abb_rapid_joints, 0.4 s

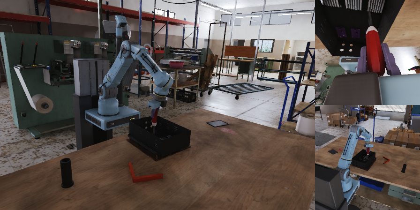R joints 1 37 0 87 -26 80 -38, 586 -22 200, -20 -5 -98, 25 -97 0, 27. Torso joints 481. Base. Camera 1338 -778 559, -67 69 -28, 70 71 4
MoveAbsJ [1.1,36.8,-0.3,86.7,-26.0,80.5,-37.5], vmax, fine, tool0;
g_MoveTo 26.7;
Set_torso [481.5];
Set_base [0.0,0.0,0.0];

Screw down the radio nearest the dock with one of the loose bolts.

MoveAbsJ [1.0,37.5,-0.3,87.1,-25.6,79.1,-36.8], vmax, fine, tool0;
g_MoveTo 0.3;
Set_base [0.0,-0.1,0.0];
